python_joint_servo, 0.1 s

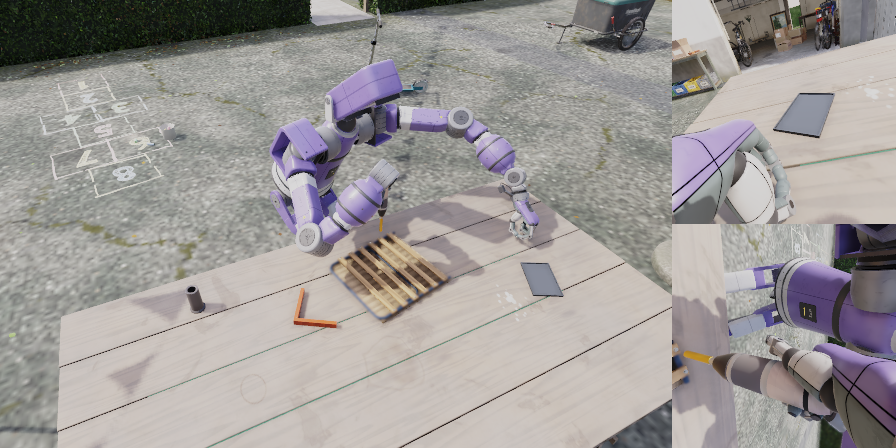R joints 89 32 -36 123 119 -95 -110, 346 -5 224, 16 75 -64, -98 4 -20, 0, tips 72 92 78, 21 34 81, 4 36 71, -12 43 47. L joints 128 42 -130 55 -34 27 165, 696 302 26, -2 -31 -95, -100 7 0, 0, tips 19 -40 105, 19 -54 107, 7 -44 68, -10 -41 61. Torso joints 319. Base. Camera 1062 -961 1063, -55 53 -64, 70 72 -1
right.servo_j([1.558, 0.562, -0.628, 2.144, 2.072, -1.652, -1.921])
right.gripper.move(0.000)
right.move_thumb(0.072, 0.092, 0.078)
right.move_index(0.021, 0.034, 0.081)
right.move_middle(0.004, 0.036, 0.071)
right.move_ring(-0.012, 0.043, 0.047)
left.servo_j([2.238, 0.732, -2.265, 0.964, -0.589, 0.478, 2.877])
left.gripper.move(0.000)
left.move_thumb(0.019, -0.040, 0.105)
left.move_index(0.019, -0.054, 0.107)
left.move_middle(0.007, -0.044, 0.068)
left.move_ring(-0.010, -0.041, 0.061)
torso.move(0.319)
base.move(0.000, 0.000, 0.000)

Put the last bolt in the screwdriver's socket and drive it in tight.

right.servo_j([1.583, 0.561, -0.617, 2.096, 2.092, -1.676, -1.929])
right.move_thumb(0.065, 0.095, 0.081)
right.move_index(0.021, 0.032, 0.074)
right.move_middle(0.005, 0.037, 0.064)
right.move_ring(-0.013, 0.045, 0.046)
left.servo_j([2.289, 0.748, -2.291, 1.007, -0.617, 0.499, 2.871])
left.move_thumb(0.019, -0.042, 0.105)
left.move_index(0.019, -0.052, 0.106)
